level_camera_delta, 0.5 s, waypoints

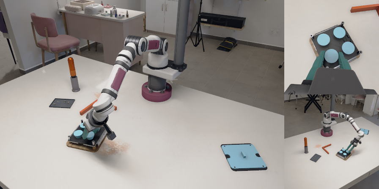R -217 637 707, -37 84 40, 73 0 68, 37. Camera 1455, 0 53 85, 100 0 0

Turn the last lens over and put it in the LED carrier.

R501505501500500500495
